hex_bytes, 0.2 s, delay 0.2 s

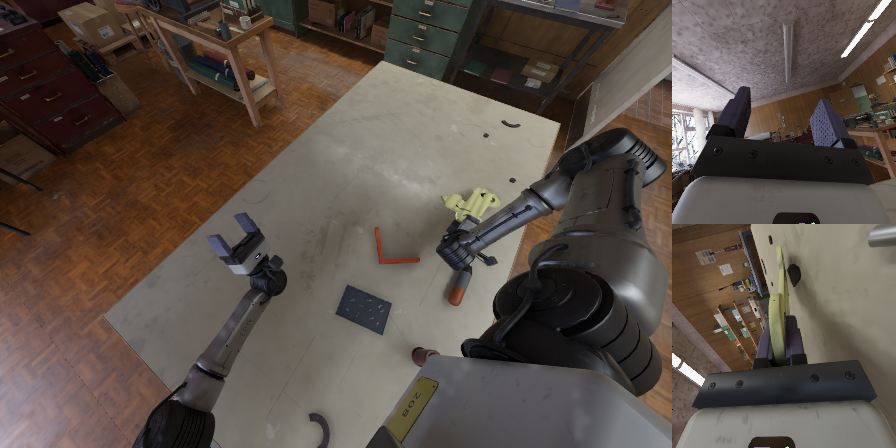R 434 641 347, 62 31 72, -20 95 -24, 9. L -244 466 236, -38 -78 50, 36 37 86, 75. Base. Head -45 62. Camera 731, 0 88 47, 100 0 0

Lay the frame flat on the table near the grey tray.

75273F9E87F07D2800FEA80080080080080080034C800800800800800
